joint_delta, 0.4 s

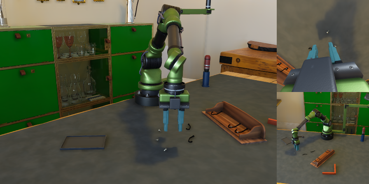R joints 24 41 -19 83 -5 68 -20, 397 -296 76, 0 0 -100, -70 -71 0, 37. Camera 920 -933 443, -71 65 -29, 68 74 0

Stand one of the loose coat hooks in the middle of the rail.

R404489410524553522842513
